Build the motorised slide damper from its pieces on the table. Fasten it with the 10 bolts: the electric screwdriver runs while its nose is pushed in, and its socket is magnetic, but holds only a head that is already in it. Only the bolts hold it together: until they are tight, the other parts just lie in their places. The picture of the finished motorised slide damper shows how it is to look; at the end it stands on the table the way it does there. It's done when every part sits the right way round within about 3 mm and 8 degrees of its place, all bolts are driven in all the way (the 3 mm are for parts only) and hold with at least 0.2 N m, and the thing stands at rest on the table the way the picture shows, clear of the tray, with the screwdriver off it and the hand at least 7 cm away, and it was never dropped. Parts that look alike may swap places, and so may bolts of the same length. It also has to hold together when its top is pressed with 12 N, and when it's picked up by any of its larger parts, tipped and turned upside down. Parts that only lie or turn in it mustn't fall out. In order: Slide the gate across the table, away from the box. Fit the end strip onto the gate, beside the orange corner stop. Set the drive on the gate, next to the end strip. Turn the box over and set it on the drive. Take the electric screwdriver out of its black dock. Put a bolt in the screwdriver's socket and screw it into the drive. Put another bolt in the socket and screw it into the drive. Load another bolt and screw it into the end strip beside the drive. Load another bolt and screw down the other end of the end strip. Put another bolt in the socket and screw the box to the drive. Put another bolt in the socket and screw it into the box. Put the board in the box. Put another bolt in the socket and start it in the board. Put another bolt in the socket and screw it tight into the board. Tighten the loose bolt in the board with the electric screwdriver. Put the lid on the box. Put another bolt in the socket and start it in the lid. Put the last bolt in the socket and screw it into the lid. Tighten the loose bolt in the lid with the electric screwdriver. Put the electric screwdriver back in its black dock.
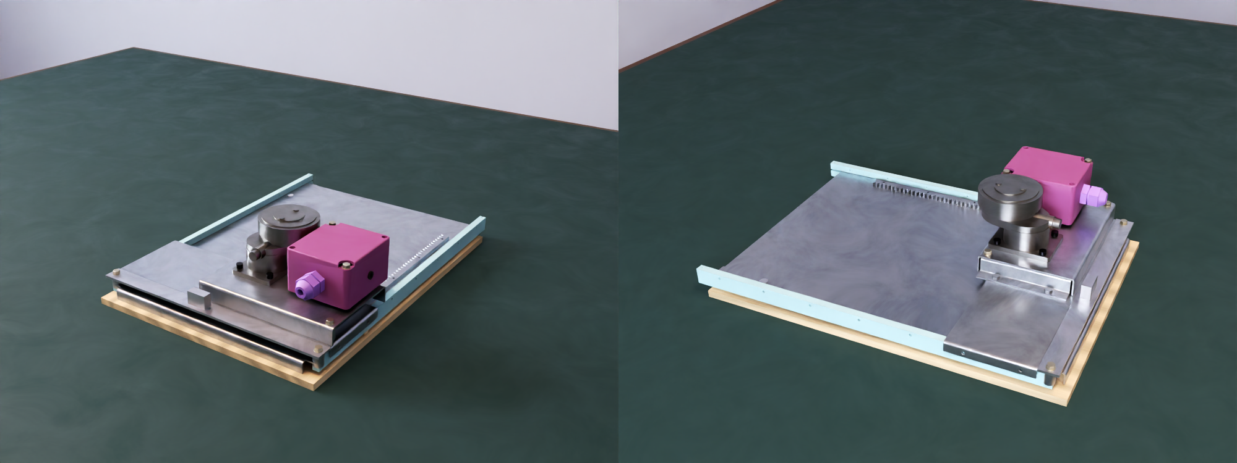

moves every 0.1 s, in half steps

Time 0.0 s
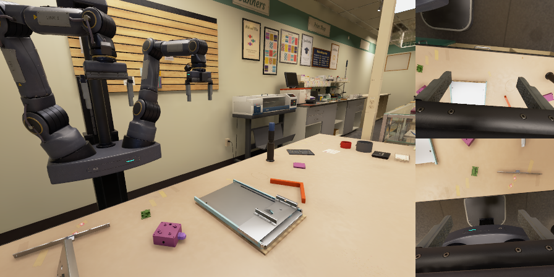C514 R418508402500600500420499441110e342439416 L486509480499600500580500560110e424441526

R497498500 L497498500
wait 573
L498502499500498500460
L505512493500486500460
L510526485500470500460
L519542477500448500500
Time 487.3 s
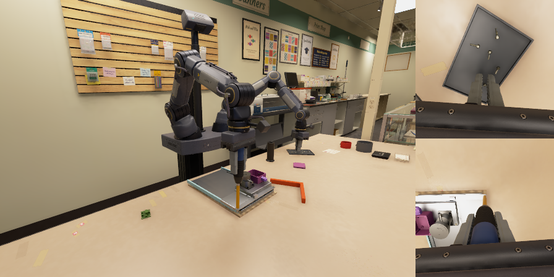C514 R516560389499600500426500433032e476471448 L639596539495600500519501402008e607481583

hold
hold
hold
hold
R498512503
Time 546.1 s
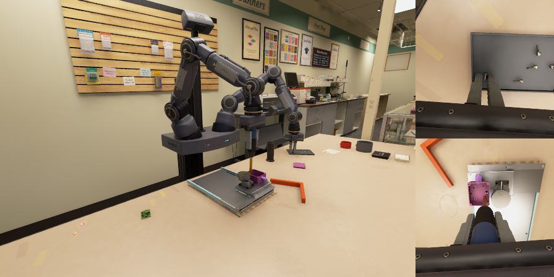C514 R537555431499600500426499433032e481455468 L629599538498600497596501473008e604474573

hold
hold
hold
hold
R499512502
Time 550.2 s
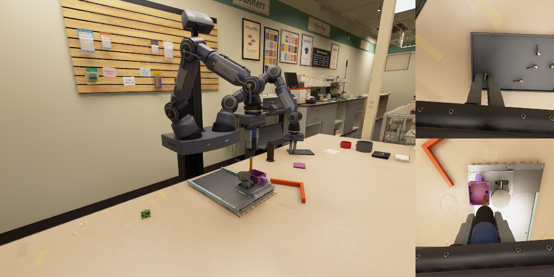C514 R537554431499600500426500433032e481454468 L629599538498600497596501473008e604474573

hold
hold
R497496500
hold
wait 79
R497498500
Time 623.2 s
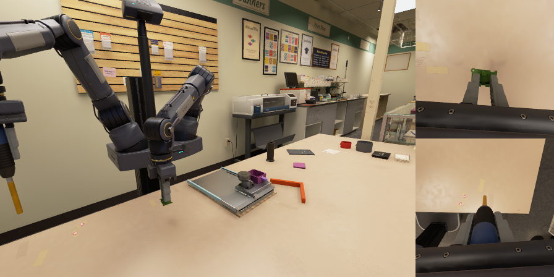C514 R377533353499600501426500432032e375446426 L459582390500600501552501414017e489486452

L590462484500482500500
L578464484500484500500
L561472487500488500500
L540480492500492500500
L521490498
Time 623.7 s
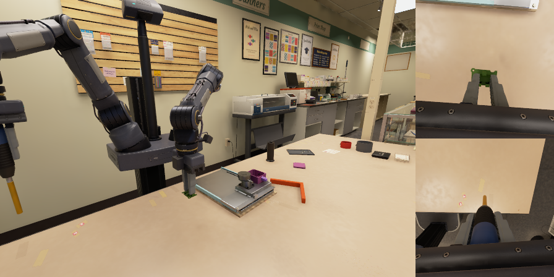C514 R377533353499600501426500432032e375446426 L478574385499600501562501422017e497484455

hold
hold
hold
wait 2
B500506500
B500516500
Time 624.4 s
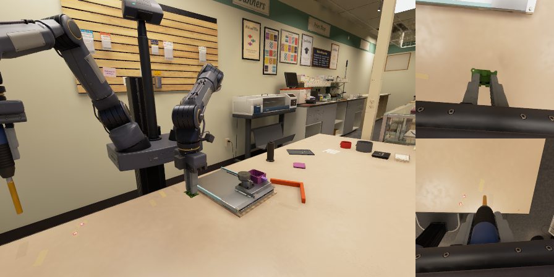C514 R377533353499600501426500432032e375446427 L479574385500600501562501422017e498484455

B500528499
B500539499
R502496504 B500549499
L500498503 B499557499
B499563498
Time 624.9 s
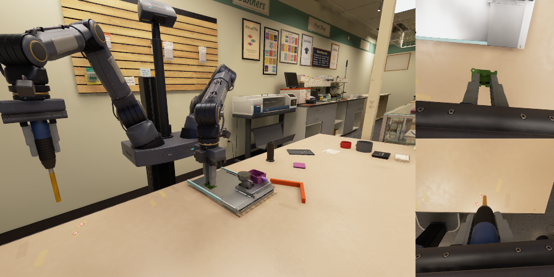C514 R394533366499600501426500432032e392446440 L496574398500600501562501422017e515484468

B500567498
B500570498
B500567499
B499565499
B499560499
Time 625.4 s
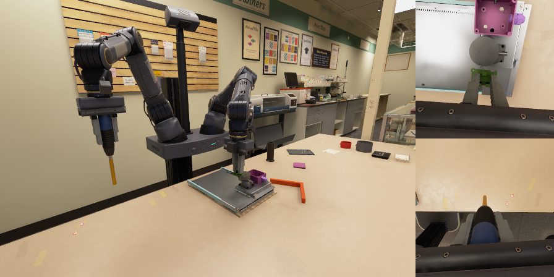C514 R422532388499600501426500433032e420446461 L523574419500600501562501421017e543484489

B500554499
B500545499
B500536499
B500523499
B500512500
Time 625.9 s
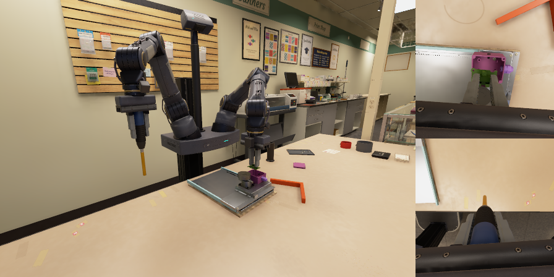C514 R439532401499600501426500433032e437447474 L540574432499600501561501421017e560485501

hold
hold
hold
hold
hold
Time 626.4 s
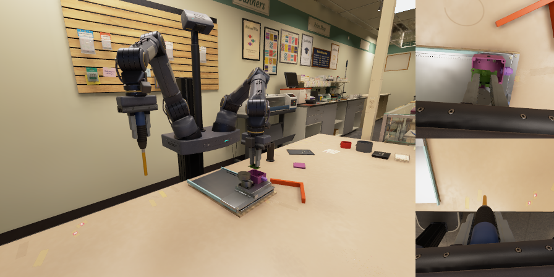C514 R439533401499600501426500433032e438447475 L541574433500600501561501421017e561485502

hold
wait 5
L504504501
L510512500500498500500
L509516501
L506516502
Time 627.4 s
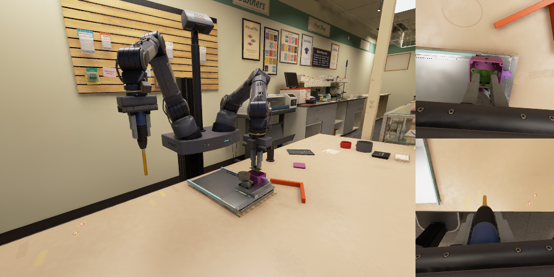C514 R439533401499600501426500433032e438446475 L542576432500600501562501422017e561486501

L502510504
L500504503
hold
hold
L500498503
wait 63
L500500503
L499504502
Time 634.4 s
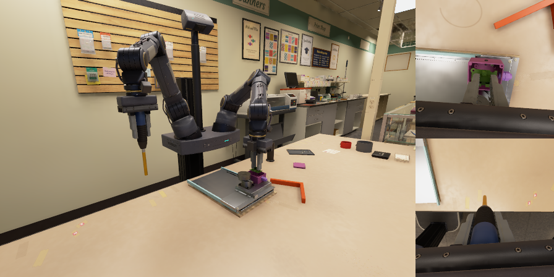C514 R439533401499600501426500433032e438446475 L542578432500600501562501422017e561487501

L500508500
L498510499
L498510499
L500510500
L500510503
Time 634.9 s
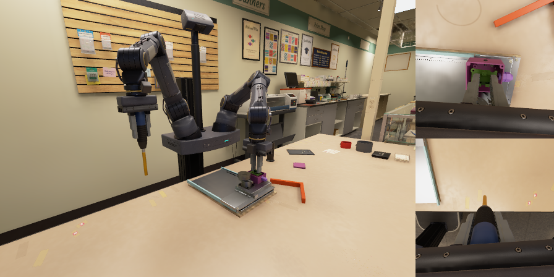C514 R439533401499600501426500433032e438446475 L542581432500600501562501422017e561489500

L500510503
L499510502
L499508502
L499506502
L500504503
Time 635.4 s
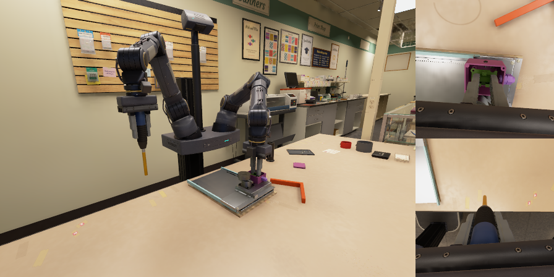C514 R439533401499600501426500433032e438446475 L542584431500600501562501422017e560490499

L500502503
L500502503
L499504502
L500504500
L500504503
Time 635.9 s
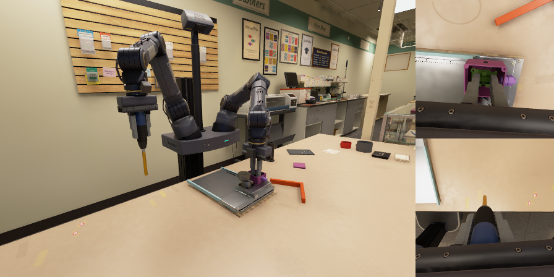C514 R439533401499600501426500433032e438446475 L542585431500600501562501422017e560491499

L500502503
L500502503
L502502501
hold
L500502503
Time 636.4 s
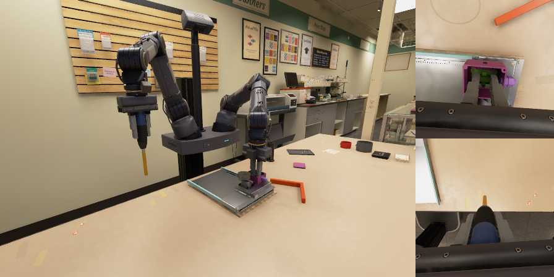C514 R439533401499600501426500433032e438446475 L542586431500600501562501422017e560492499

hold
L500498503
hold
hold
hold
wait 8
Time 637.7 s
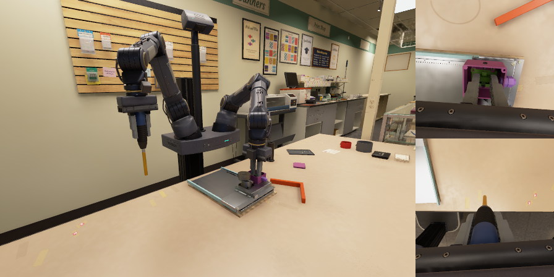C514 R439533401499600501426500433032e438446475 L542586431500600501562501422017e560492499

hold
hold
hold
hold
hold
hold
hold
hold
hold
hold
hold
hold
hold
hold
hold
hold
hold
hold
hold
hold
hold
hold
hold
hold
hold
hold
hold
hold
hold
hold
hold
hold
hold
hold
hold
hold
hold
hold
hold
hold
L501498506
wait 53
L500498503500500500515
L500498503500500500506
hold
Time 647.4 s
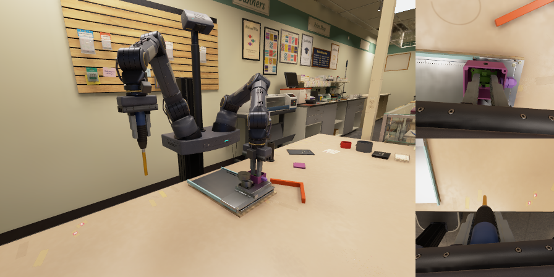C514 R439533401499600501426500433032e438446475 L542586431500600501562501422017e560492499

hold
hold
hold
L500496503
L500486503
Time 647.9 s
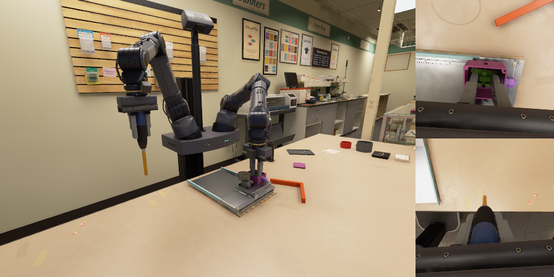C514 R439533401499600501426500433032e438446475 L542585432500600501562501422023e560492499

L502472504
L502462504
L500456503
L499458504
L499468504
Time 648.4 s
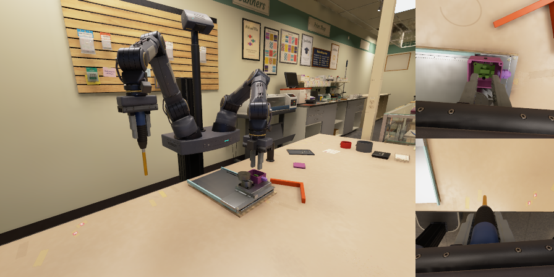C514 R439533401499600501426500433032e438446475 L542576432500600501562501422023e561486501

L499482504
hold
hold
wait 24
L507498510500500500486
L520498524500502500500
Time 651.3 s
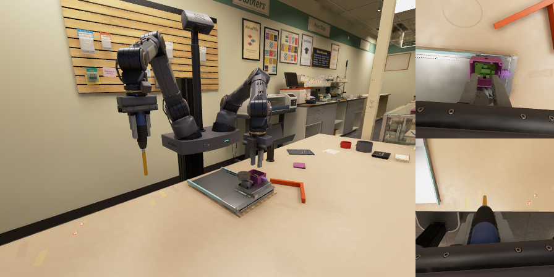C514 R439533401499600501426500433032e438446475 L543575433500600501562501422023e561485502

L540498541497504500500
L556500555499508502500
L567500568499508502500
L573498577500508500500
L576498583500510500500
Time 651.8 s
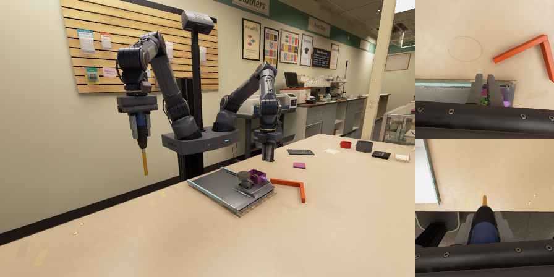C514 R439533401499600501426500433032e438446475 L559575449499600500556501417007e573477513

L576502586500510500500
L579504589500510500500
L580504587502510501500
L580504587500510503500e552488572
L580502584499510502500
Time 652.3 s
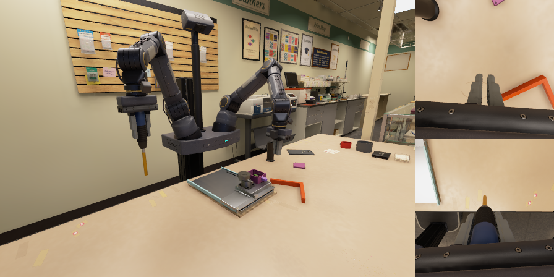C514 R439533401499600501426500433032e438447475 L580576471498600500548501412007e587470531

L578500583500510500500
L576500583500510500500
L579502586500510500500
L579500586500510500500
L580500587500510500500
